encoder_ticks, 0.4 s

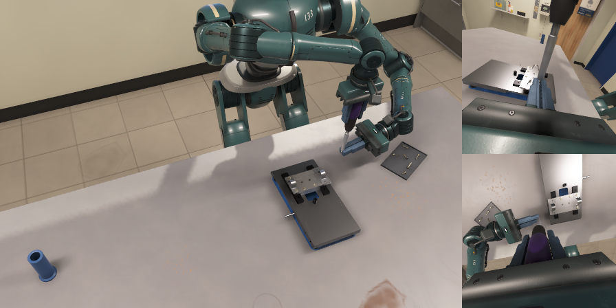R joints 119 2 -106 80 -58 82 -109, 434 56 280, 0 0 -100, 1 -100 0, 35. L joints 28 43 -41 99 -57 54 -77, 434 67 131, 4 -98 -20, -100 -4 0, 2. Torso joints 356. Base. Camera 1119 -560 1091, -62 23 -75, 35 94 0
3404,2071,843,2954,1383,2987,806,35,2362,2542,1580,3175,1397,2659,1168,2,356,0,0,2048

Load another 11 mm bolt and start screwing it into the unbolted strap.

3402,2073,843,2956,1384,2984,806,0,2361,2541,1579,3175,1396,2658,1169,17,356,0,0,2048
